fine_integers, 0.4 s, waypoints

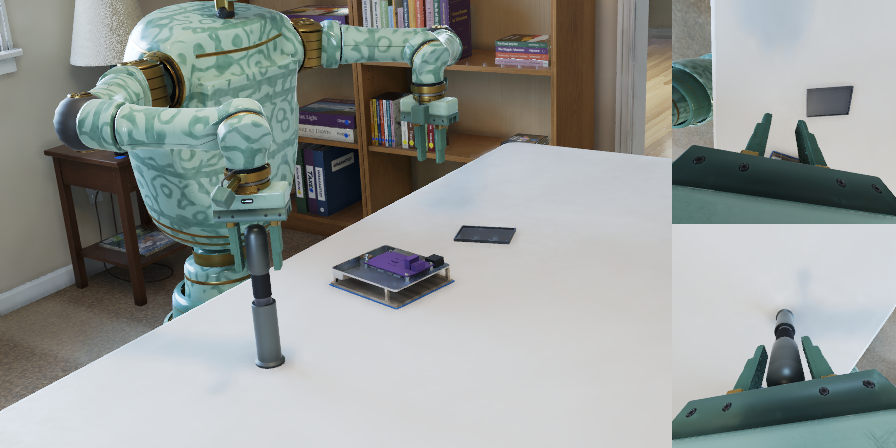R 546 -439 933, 1 1 -100, -86 -51 -1, 48. L 460 189 921, 0 0 -100, 100 0 0, 34. Base. Camera 1507 -1424 1476, -59 73 -34, 79 61 -8
54584,-43910,93309,-27177,15571,-39,4819,45973,18918,92132,-22192,-22205,46,3373,0,0,0

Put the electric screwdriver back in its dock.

54596,-43842,95401,-27172,15558,-25,5219,45965,18913,92138,-22187,-22199,40,3373,-3,-6,0
